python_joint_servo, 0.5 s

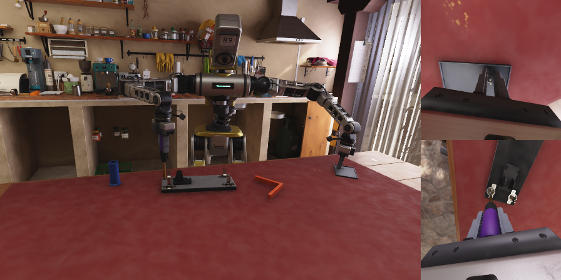R joints 88 56 -93 99 -92 86 -82, 455 -274 917, 0 0 -100, 82 57 0, 30. L joints 19 87 -52 70 104 -63 -147, 283 606 776, -5 -9 -99, -83 56 -1, 15. Torso joints 400. Base. Camera 1499 -140 1274, -96 6 -29, 5 100 3
right.servo_j([1.538, 0.978, -1.617, 1.732, -1.603, 1.500, -1.426])
right.gripper.move(0.030)
left.servo_j([0.333, 1.526, -0.905, 1.228, 1.808, -1.104, -2.563])
left.gripper.move(0.015)
torso.move(0.400)
base.move(0.000, 0.000, 0.000)

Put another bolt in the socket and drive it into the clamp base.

right.servo_j([1.528, 0.978, -1.622, 1.730, -1.607, 1.488, -1.429])
right.gripper.move(0.000)
left.servo_j([0.334, 1.547, -0.903, 1.245, 1.813, -1.115, -2.559])
left.gripper.move(0.009)
